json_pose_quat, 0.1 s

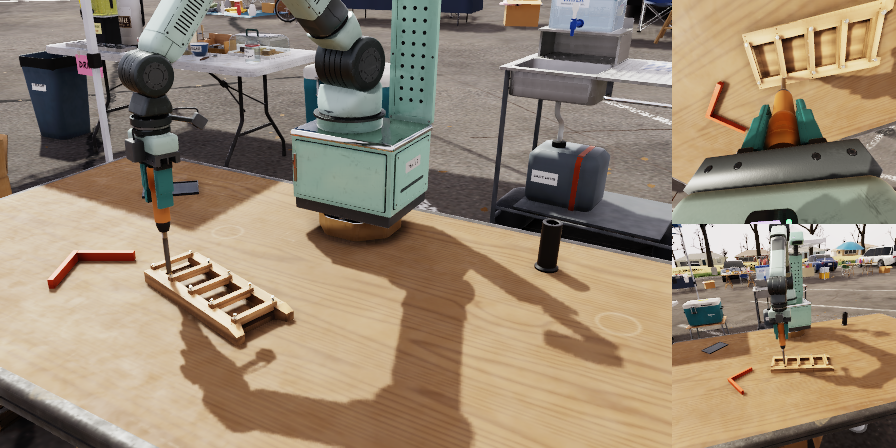R 472 -158 195, 2 0 -100, 27 96 0, 34. Camera 1232 675 616, -78 -47 -40, -52 86 0
{"arm": {"position": [0.472, -0.158, 0.195], "rotation": [0.010, 0.136, 0.991, 0.000], "gripper": 0.034}}

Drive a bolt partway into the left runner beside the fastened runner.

{"arm": {"position": [0.472, -0.156, 0.195], "rotation": [0.012, 0.136, 0.991, 0.001], "gripper": 0.000}}
